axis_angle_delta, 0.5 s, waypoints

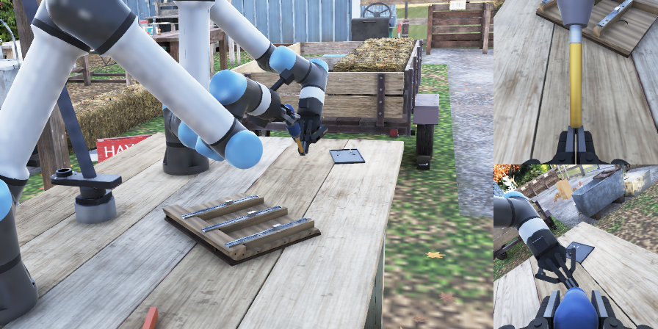R 450 238 228, 26 88 -39, 81 -42 -42, 31. L 450 404 93, 0 -71 -71, -100 0 0, 1. Camera 804 -1100 524, -32 90 -30, 95 32 -5

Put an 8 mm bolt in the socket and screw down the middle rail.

right position: 0.0 0.0 0.0; rotation: -0.98 0.14 0.15 0.1; gripper: 0.0
left position: 0.0 -0.1 0.0; rotation: -0.99 -0.15 -0.02 0.1; gripper: 2.2
